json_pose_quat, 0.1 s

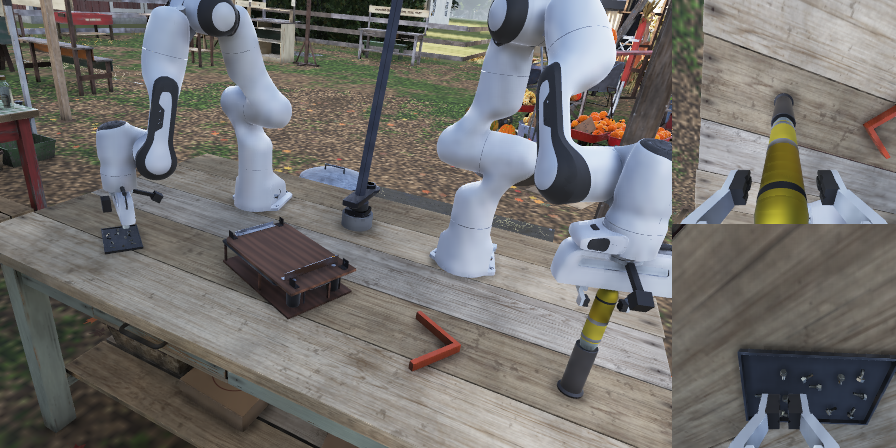R 459 -524 37, 0 0 -100, 54 84 0, 6. L 429 660 209, -1 0 -100, 32 -95 0, 56. Camera 1263 511 648, -82 -38 -43, -45 89 8
{"right": {"position": [0.459, -0.524, 0.037], "rotation": [0.001, -0.281, -0.960, 0.002], "gripper": 0.006}, "left": {"position": [0.429, 0.660, 0.209], "rotation": [0.002, -0.987, -0.162, 0.004], "gripper": 0.056}}

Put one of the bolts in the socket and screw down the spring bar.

{"right": {"position": [0.459, -0.524, 0.038], "gripper": 0.008}, "left": {"position": [0.429, 0.660, 0.208], "rotation": [0.002, -0.987, -0.163, 0.004], "gripper": 0.016}}
